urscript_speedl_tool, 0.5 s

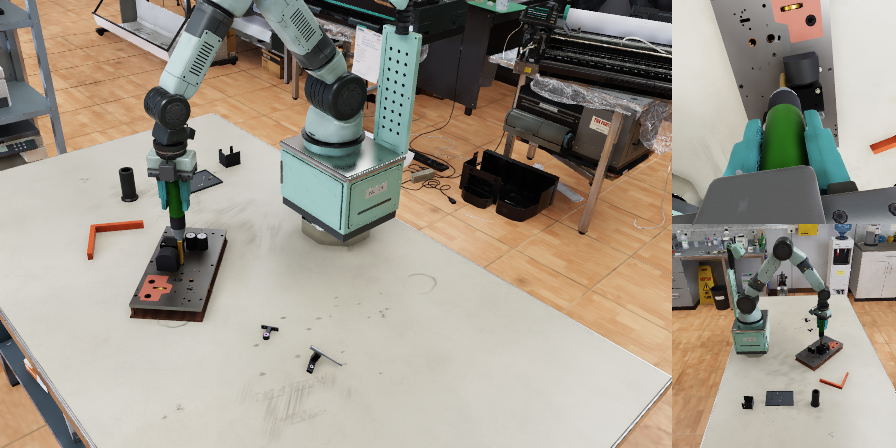R -318 723 1176, -1 100 -1, -100 -1 3, 34. Camera 933, 3 54 84, 100 -5 0

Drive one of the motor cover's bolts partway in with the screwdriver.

speedl(in_tool([-0.002, -0.001, 0.000, 0.00, 0.00, 0.00]), a=5)
rq_move(255)
